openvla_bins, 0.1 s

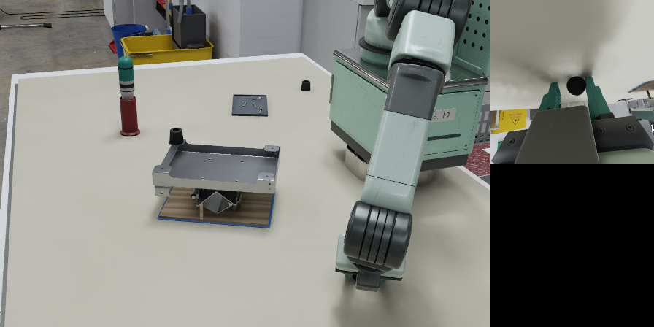R 192 170 942, 12 37 92, -98 -11 18, 42. Camera 591, 2 -89 -45

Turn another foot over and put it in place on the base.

128 127 128 119 127 130 113
